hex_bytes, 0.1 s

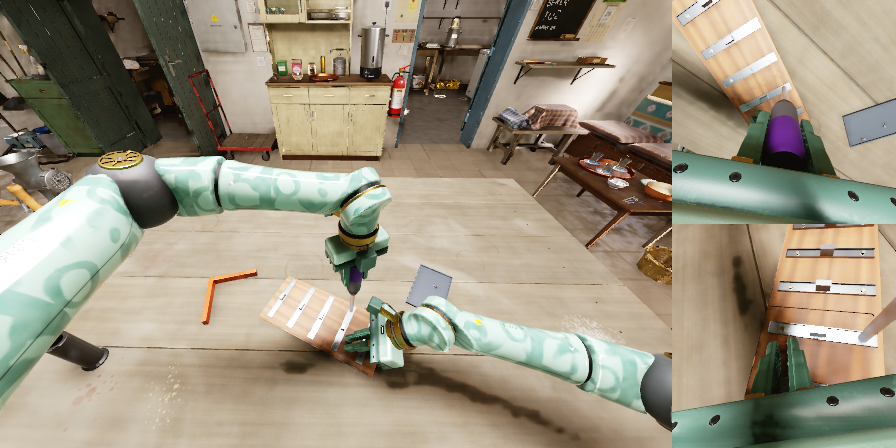R 35 555 193, -71 70 7, 10 -1 100, 10. L 40 410 277, 1 100 0, 91 -1 41, 33. Base. Camera 1339, 0 68 73, 100 0 0

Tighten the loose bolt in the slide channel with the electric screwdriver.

800800800800800800E8C800800800800800800C98800800800
